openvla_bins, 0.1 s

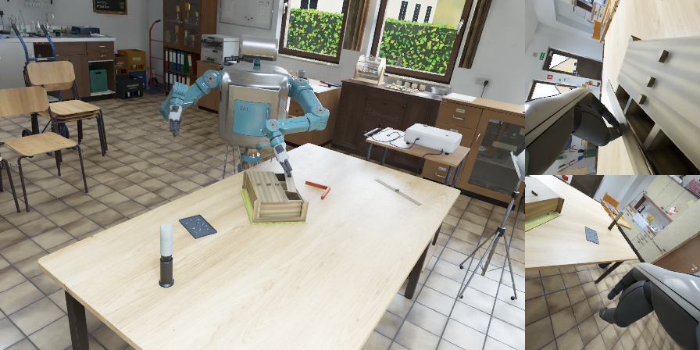R -426 -203 1916, -9 91 40, -11 39 -91, 10, tips 15 29 124, 15 64 125, 6 44 75. L 121 -6 1746, 43 82 39, -14 -36 92, 0, tips 15 -40 123, 17 -52 124, 7 -45 63. Base. Camera 841, 10 -91 -40

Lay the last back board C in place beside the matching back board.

128 128 128 128 128 128 25 128 128 128 128 128 128 128 128 128 137 118 137 129 127 128 1 128 128 128 128 128 128 128 128 128 128 128 128
